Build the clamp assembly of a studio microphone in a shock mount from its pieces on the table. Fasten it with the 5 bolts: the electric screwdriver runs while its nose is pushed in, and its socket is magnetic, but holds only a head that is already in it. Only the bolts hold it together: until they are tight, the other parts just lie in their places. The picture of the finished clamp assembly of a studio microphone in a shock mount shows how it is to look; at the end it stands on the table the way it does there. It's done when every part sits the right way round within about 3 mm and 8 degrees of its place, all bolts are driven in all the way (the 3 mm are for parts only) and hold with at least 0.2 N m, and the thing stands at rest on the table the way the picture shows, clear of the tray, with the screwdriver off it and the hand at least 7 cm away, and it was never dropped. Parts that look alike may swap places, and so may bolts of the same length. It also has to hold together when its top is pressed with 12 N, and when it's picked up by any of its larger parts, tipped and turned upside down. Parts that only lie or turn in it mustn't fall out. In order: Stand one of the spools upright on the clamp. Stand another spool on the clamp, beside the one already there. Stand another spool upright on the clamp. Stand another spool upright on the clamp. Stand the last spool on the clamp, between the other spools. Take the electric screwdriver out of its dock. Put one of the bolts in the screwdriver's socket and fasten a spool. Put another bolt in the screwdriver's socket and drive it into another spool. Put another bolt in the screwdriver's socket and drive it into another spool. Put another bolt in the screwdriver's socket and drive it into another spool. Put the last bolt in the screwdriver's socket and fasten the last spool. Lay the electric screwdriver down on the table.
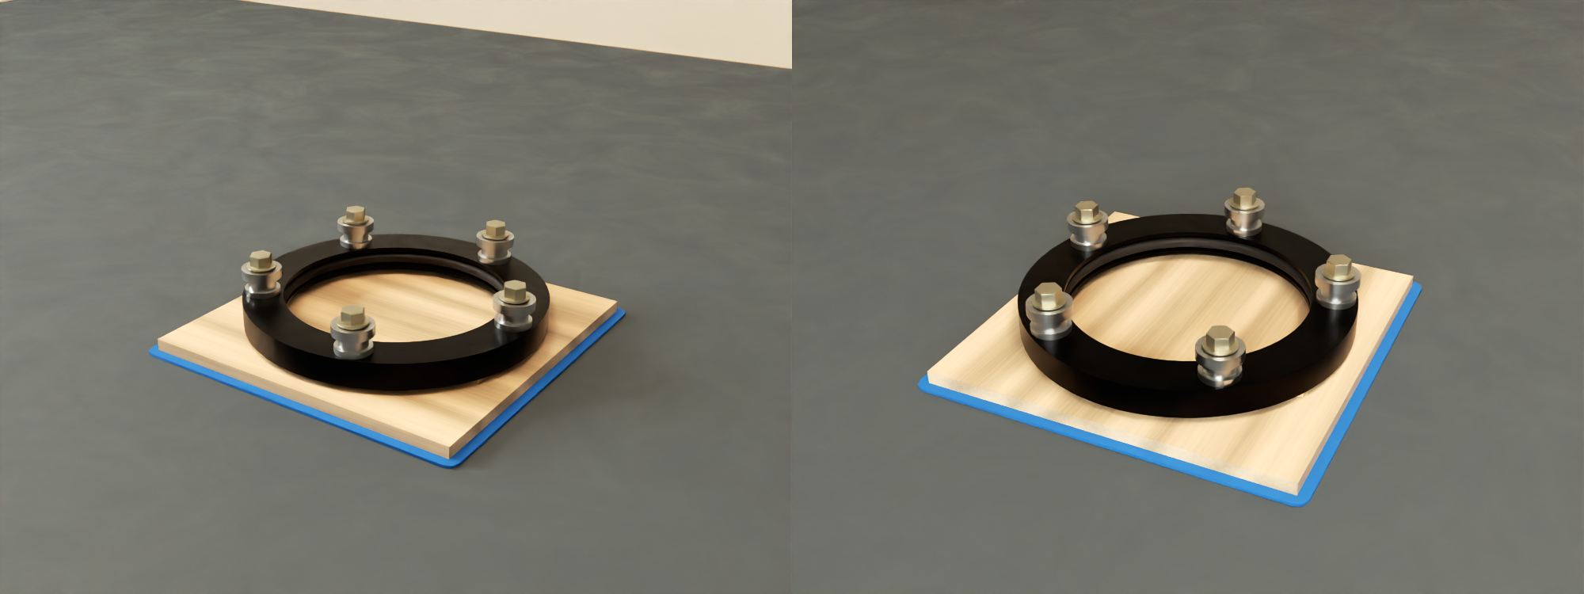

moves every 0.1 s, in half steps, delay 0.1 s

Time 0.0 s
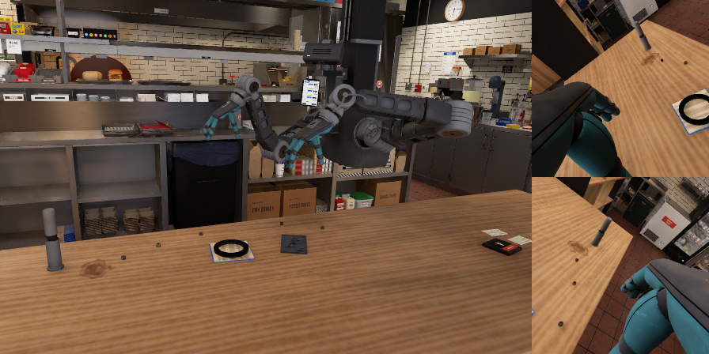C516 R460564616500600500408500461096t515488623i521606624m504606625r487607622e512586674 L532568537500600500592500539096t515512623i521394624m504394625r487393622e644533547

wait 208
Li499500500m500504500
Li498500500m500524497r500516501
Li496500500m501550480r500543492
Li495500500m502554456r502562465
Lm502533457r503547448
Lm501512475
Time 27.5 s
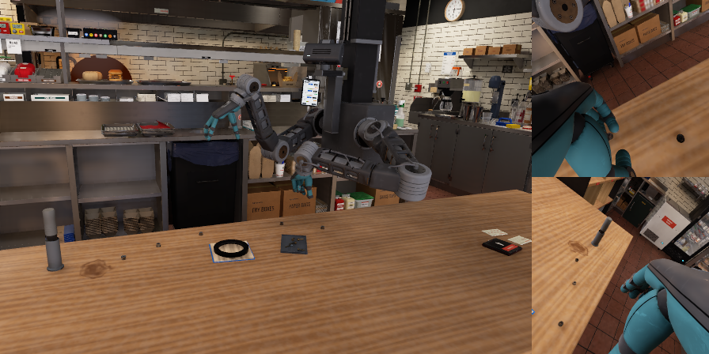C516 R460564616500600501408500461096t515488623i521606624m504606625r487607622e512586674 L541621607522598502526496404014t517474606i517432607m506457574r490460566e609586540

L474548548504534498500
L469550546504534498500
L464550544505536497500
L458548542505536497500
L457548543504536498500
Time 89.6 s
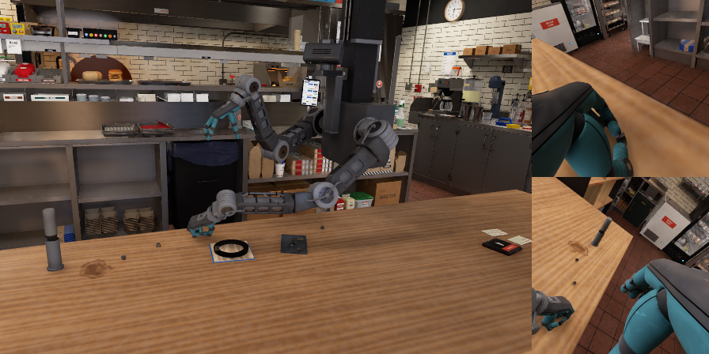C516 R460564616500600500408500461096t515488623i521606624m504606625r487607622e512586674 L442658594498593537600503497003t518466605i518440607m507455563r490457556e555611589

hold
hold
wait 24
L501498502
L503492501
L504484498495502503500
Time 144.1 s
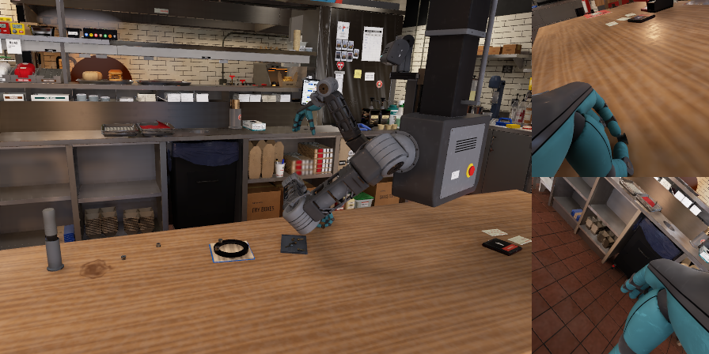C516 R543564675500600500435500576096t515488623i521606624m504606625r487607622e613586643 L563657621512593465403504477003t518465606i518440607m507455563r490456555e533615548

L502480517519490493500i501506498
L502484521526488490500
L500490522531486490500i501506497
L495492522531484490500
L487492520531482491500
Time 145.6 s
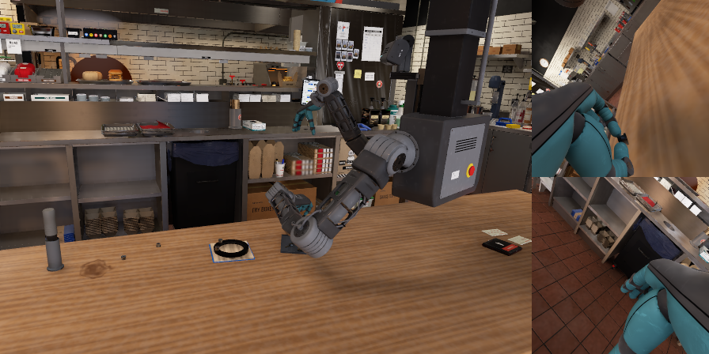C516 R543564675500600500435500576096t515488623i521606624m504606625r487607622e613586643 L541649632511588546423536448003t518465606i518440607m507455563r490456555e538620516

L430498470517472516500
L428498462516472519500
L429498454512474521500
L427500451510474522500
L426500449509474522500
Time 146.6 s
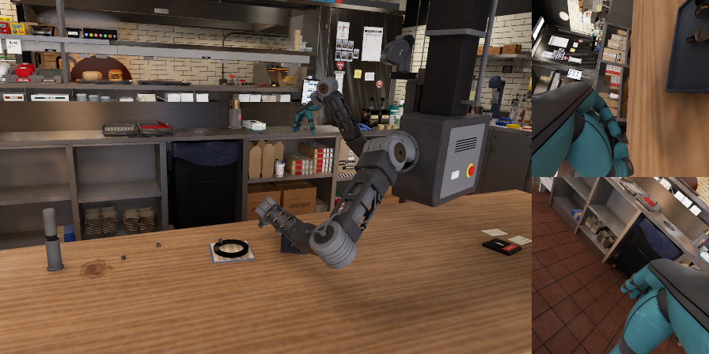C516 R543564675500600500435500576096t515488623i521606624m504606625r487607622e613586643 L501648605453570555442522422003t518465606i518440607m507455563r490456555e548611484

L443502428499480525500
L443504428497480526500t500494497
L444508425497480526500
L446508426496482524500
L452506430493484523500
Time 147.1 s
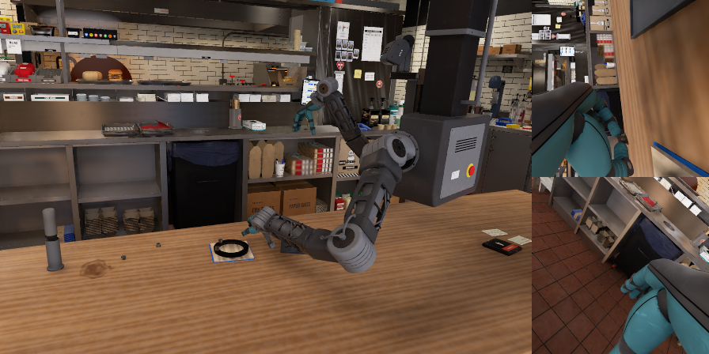C516 R543564675500600500435500576096t515488623i521606624m504606625r487607622e613586643 L482649583428555542454507411003t518465606i518440607m507455563r490456556e560609474

L464504449495488518500
L478502468496492511500
L490502485498496505500
hold
hold
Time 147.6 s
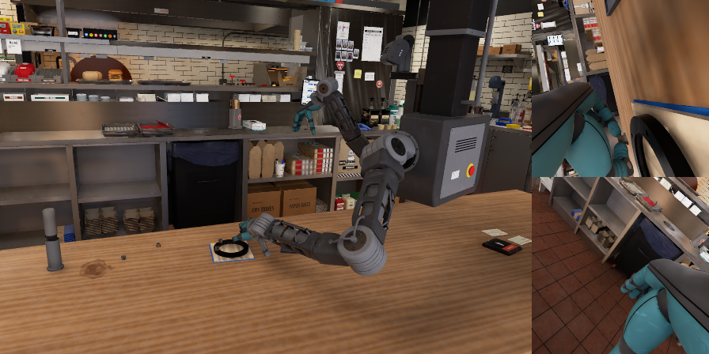C516 R543564675500600500435500576096t515488623i521606624m504606625r487607622e613586643 L477649574420549535460500408003t518465606i518440607m507455563r490456556e564609472

hold
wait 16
L503500501
L504502503
L504506503
L504508503
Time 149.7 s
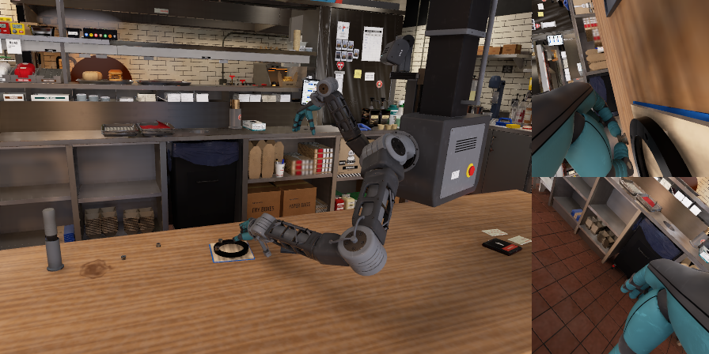C516 R543564675500600500435500576096t515488623i521606624m504606625r487607622e613586643 L477649575420549535460500408003t518465606i518440607m507455563r490456556e564609472

L504506503t499494498
L503504501
L501504502
L501506502t501494497
L500500500
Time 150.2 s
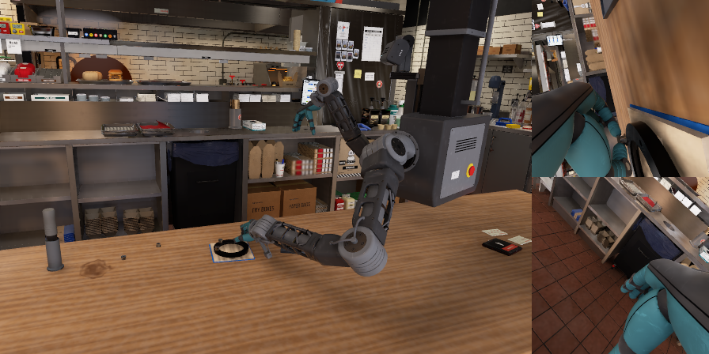C516 R543564675500600500435500576096t515488623i521606624m504606625r487607622e613586643 L478651575420549535460500408003t516465606i518440607m507455563r490456556e565609472

hold
hold
hold
hold
hold
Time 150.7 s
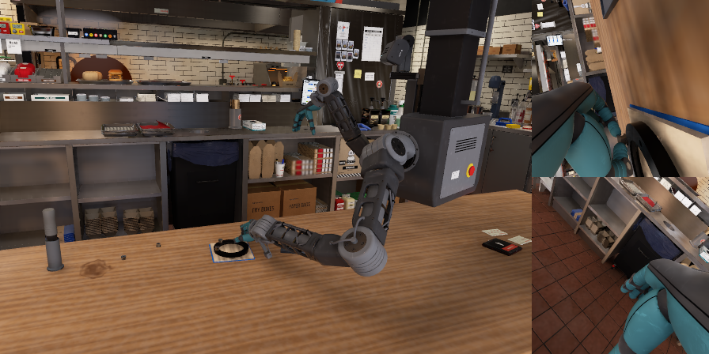C516 R543564675500600500435500576096t515488623i521606624m504606625r487607622e613586643 L478651575420549535460500408003t517465606i518440607m507455563r490456556e565609472

hold
Lt500496498i501504498
Lt500499499i500501499
Lt500501500i500499500
Lt500503500i499497500
Lt500505500i499495500
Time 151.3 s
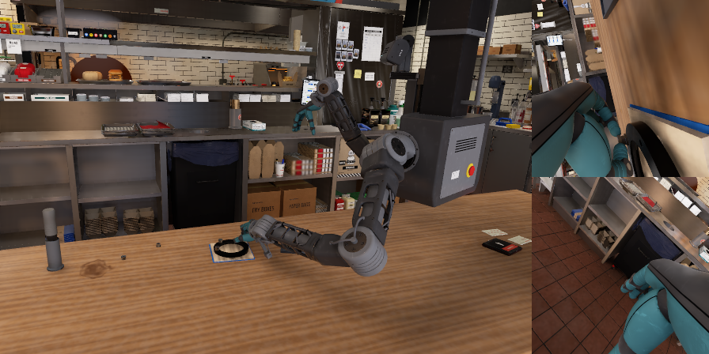C516 R543564675500600500435500576096t515488623i521606624m504606625r487607622e613586643 L478651575420549535460500408004t517466606i518439607m507455563r490456556e565609472

Lt500506501i499495500m500501505r500502504
Lt500504500m500500506r500503506
Lt500502500m500500506r500502507
Lm499500506r500501506
hold
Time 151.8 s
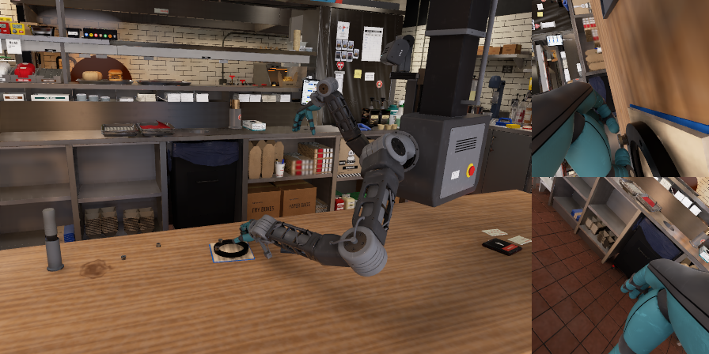C516 R543564675500600500435500576096t515488623i521606624m504606625r487607622e613586643 L478651575420549535460500408013t517473606i517433607m507455570r490459562e565609472

Lm500501503r500500503
hold
Lm500500501r500500501
Lm500500501
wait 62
L500496500
L498490501
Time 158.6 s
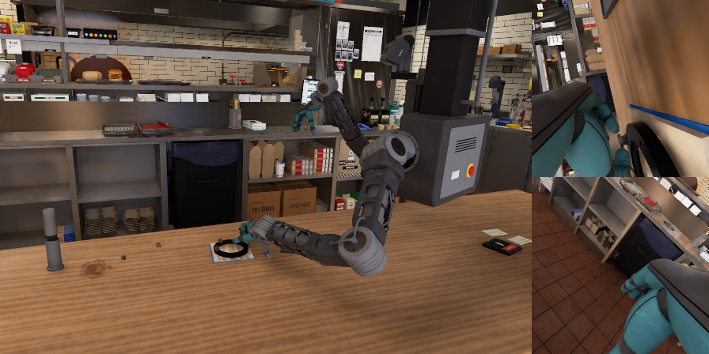C516 R543564675500600500435500576096t515488623i521606624m504606625r487607622e613586643 L478651575420549535460500408013t517473606i517433607m506457574r490459566e565609472

L496484497499498498500
L494476492500496496500
L489476481502490490500
L481482469505484482500
L474486459504480476500
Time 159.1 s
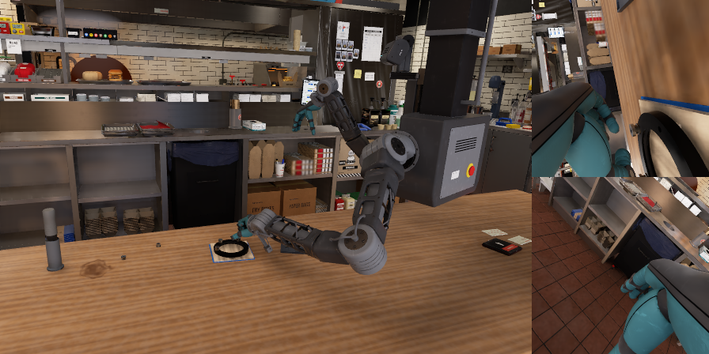C516 R543564675500600500435500576096t515488623i521606624m504606625r487607622e613586643 L476646572421553531465503406013t517473606i517433607m506457574r490459566e564607471

L469492455505478473500
L467494454504476471500
L467492454506476471500
L465490455504476471500
L465492455504476471500
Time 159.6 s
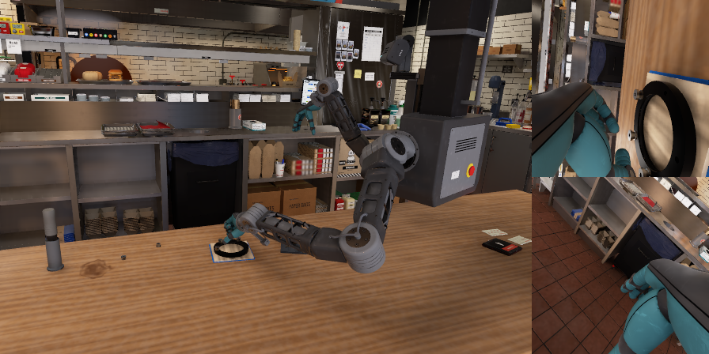C516 R543564675500600500435500576096t515488623i521606624m504606625r487607622e613586643 L468644560433572519488514402013t517473606i517433607m506457574r490459566e564606470

L465494455504474471500
L467494454505474473500
L464494453505476473500
L461496452504476471500
L462494454505478473500
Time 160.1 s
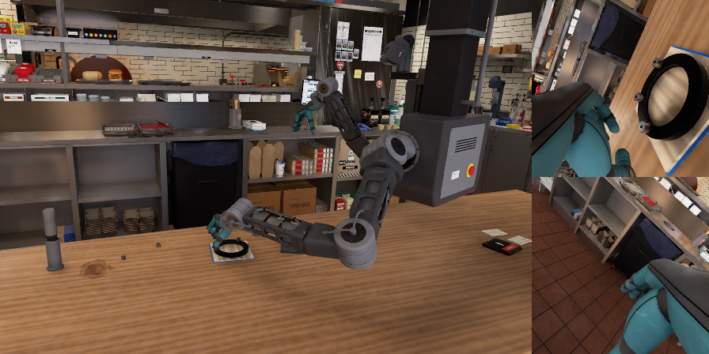C516 R543564675500600500435500576096t515488623i521606624m504606625r487607622e613586643 L459643546451587508515518403013t517473606i517433607m506457574r490459566e559603470

L466496458506478475500
L474496466503482479500
L482496477502488486500
L489498487501494493500
hold
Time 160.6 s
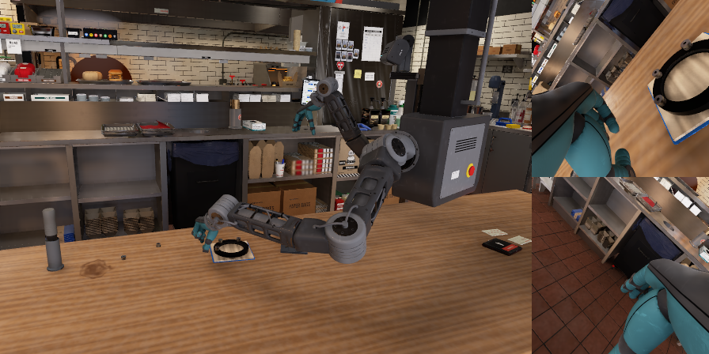C516 R543564675500600500435500576096t515488623i521606624m504606625r487607622e614586643 L452642537467594505534517407013t517473606i517433607m506457574r490459566e553600471

hold
hold
hold
hold
L500500500 B505498496
B518494488
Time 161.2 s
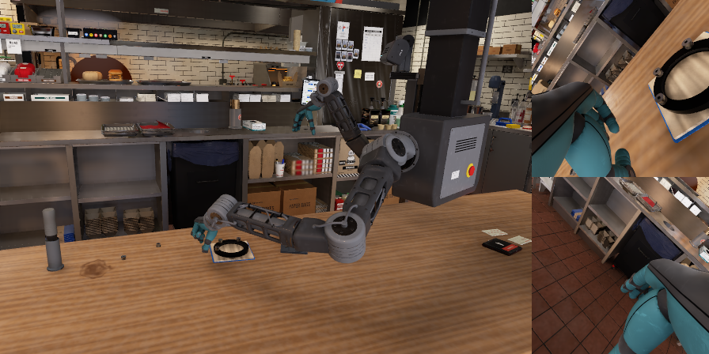C516 R543564675500600500435500576096t515488623i521606624m504606625r487607622e613586643 L452642537468595505534516407013t517473606i517433607m506457574r490459566e553600471

B533489479
B545485471
B551485467
B550487468
B543490472
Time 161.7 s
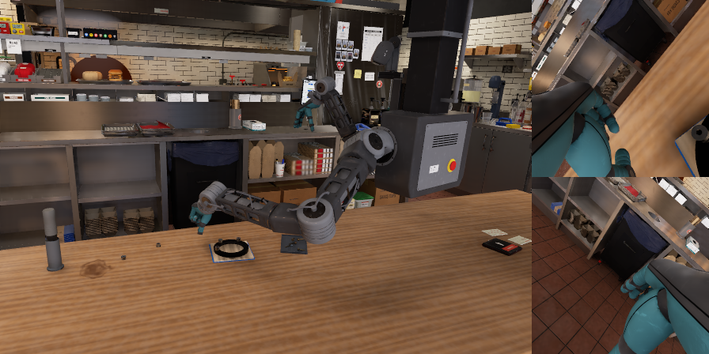C516 R546564705500600500443500582096t515488623i521606624m504606625r487607622e613586663 L442642577468595508525517405013t517473606i517433607m506457574r490459566e538600497

B531493480
B515496490
hold
hold
hold
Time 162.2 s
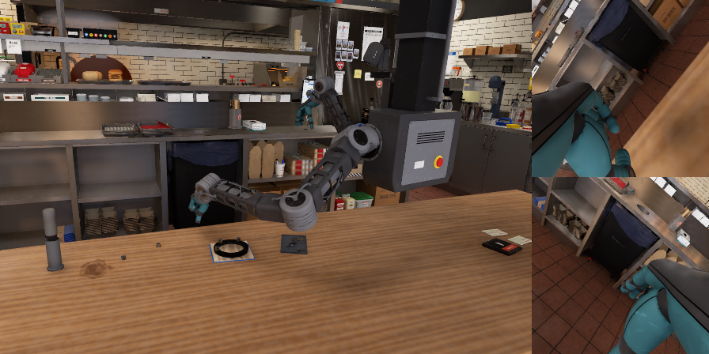C516 R548564720500600500447500585096t515488623i521606624m504606625r487607622e613586678 L437642597469595509520516403013t517473606i517433607m506457574r490459566e527600517

hold
hold
hold
hold
hold
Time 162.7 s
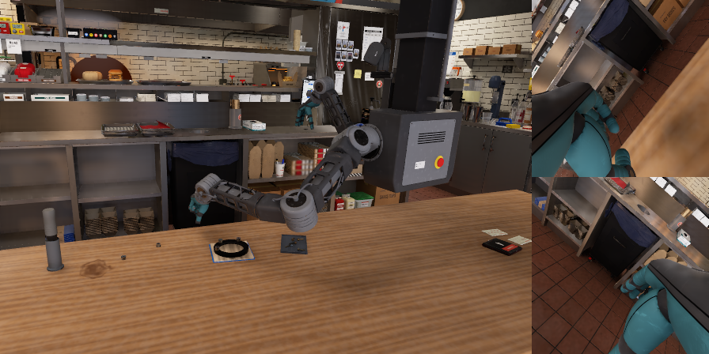C516 R548564719500600500447500585096t515488623i521606624m504606625r487607622e613586678 L437642596469595509520516403013t517473606i517433607m506457574r490459566e528600516

hold
hold
hold
L496500497500498500500t500501500i500499500
L493502495501494497500
L485504487504490494500
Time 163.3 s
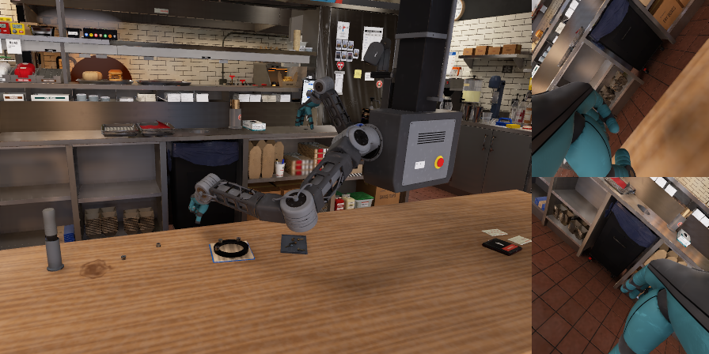C516 R548564719500600500447500585096t515488623i521606624m504606625r487607622e613586678 L437642596469595509521516404013t517473606i517433608m506457574r490459566e528600516

L478508477506484490500
L473508471506476486500
L468506467507472483500
L463506465508472485500
L462508463508470485500
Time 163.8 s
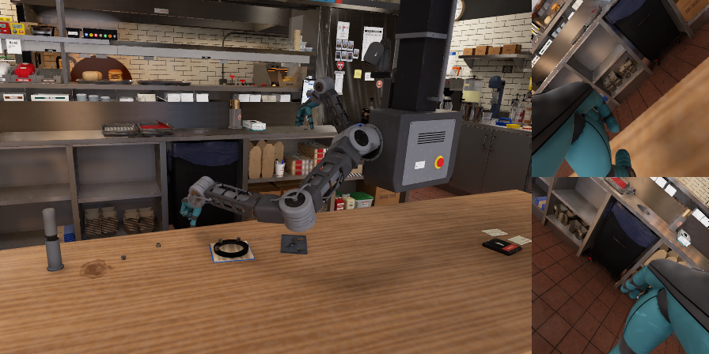C516 R548564719500600500447500585096t515488623i521606624m504606625r487607622e613586678 L431644590478597510539518410014t517474606i517432608m506456574r490459566e526600517

L463512465508470485500
L464514466508470485500
L464514466507472483500
L466512466507472483500e482488509
L465510464508470485500
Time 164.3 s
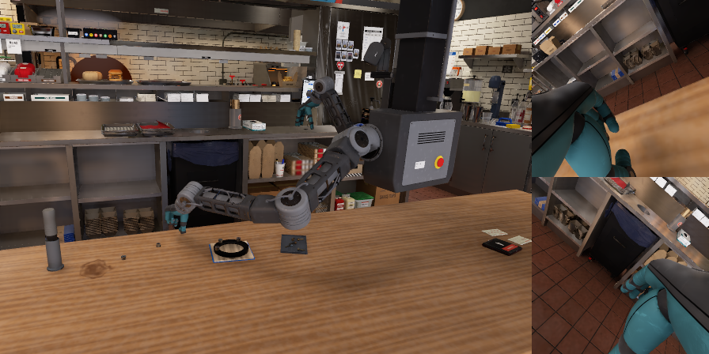C516 R548564719500600500447500585096t515488623i521606624m504606625r487607622e613586678 L421647580490599513565516426014t517474606i517432608m506456574r490459566e523600520

L464510462508470485500
L465512464509470482500
L463510465507470483500
L464506466506472486500
L469504468507476488500
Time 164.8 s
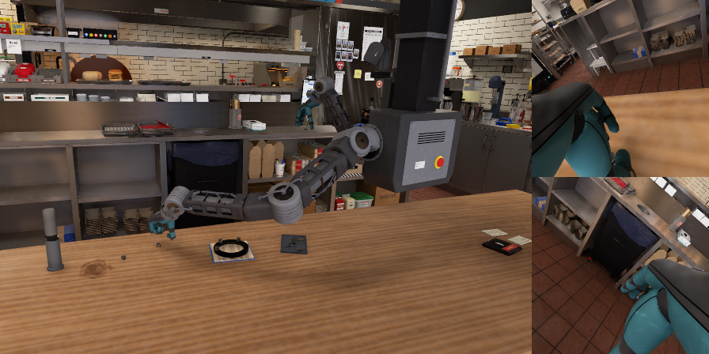C516 R548564719500600500447500585096t515488623i521606624m504606625r487607622e613586678 L412650571501598520585509448014t517474606i517432608m506456574r490459566e517597524

L477506476505480488500
L483506484503486492500
L489504492501492497500
hold
hold
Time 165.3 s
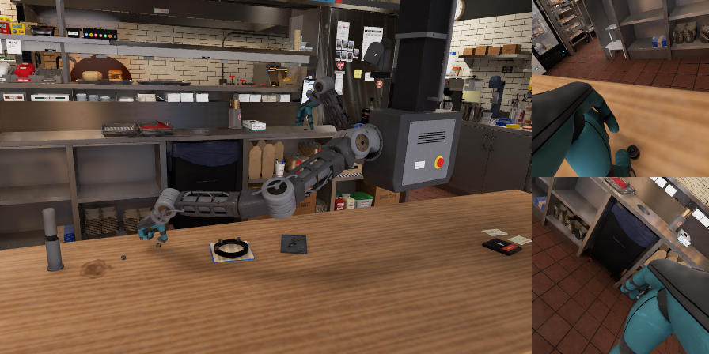C516 R548564719500600500447500585096t515488623i521606624m504606625r487607622e613586678 L406651565506597525593504463014t517474606i517432608m506456574r490459566e513595528

L502500499500500500500
hold
L500500500
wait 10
L501504502
L501506502
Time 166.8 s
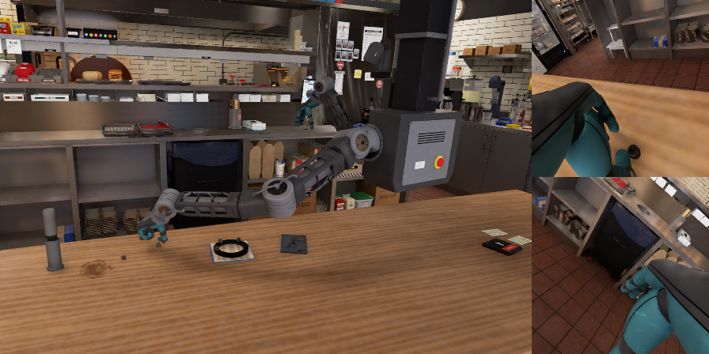C516 R548564719500600500447500585096t515488623i521606624m504606625r487607622e613586678 L406651565506597525593504464014t517474606i517432608m506456574r490459566e513595528

L504506503
L504506505
L504508505
L504510505
L503508505
